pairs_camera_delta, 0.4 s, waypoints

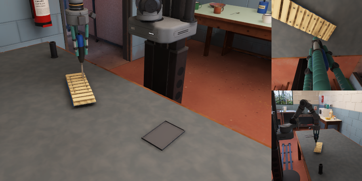R -265 -187 1212, -1 88 48, -100 -2 1, 34. Base. Camera 612, 1 -87 -49

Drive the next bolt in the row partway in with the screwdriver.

position x=-5 y=-6 z=-10 rotation rx=+0.3 ry=+0.0 rz=-0.1 grip=-14
